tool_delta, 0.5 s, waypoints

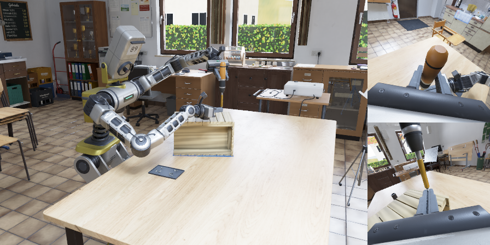R 186 408 1564, 82 11 56, 57 0 -82, 2. L 196 241 1560, 21 51 -84, -97 0 -24, 30. Base. Camera 662, 0 29 96, 100 0 0

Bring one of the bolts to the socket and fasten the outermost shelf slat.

R500500500500500500498 L493501503500500500470 B500500500
